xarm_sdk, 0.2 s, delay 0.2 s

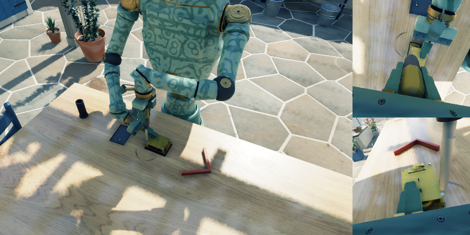R 387 24 58, 0 92 -40, 100 -1 0, 0. L 435 12 222, 0 -2 -100, -100 0 0, 31. Base. Camera 1056 404 983, -64 -26 -72, -41 91 3
right.set_servo_cartesian([386.8, 24.5, 57.9, -179.7, -66.5, 89.4])
right.set_gripper_position(0)
left.set_servo_cartesian([435.1, 12.1, 222.0, -180.0, -1.0, -89.8])
left.set_gripper_position(237)
base.move(0.0, 0.0, 0.0)

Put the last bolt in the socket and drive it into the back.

right.set_servo_cartesian([387.1, 24.4, 58.5, -179.8, -66.2, 89.5])
left.set_servo_cartesian([435.5, 11.7, 224.4, -180.0, -1.0, -89.8])
left.set_gripper_position(0)
base.move(0.0, 0.2, 0.0)
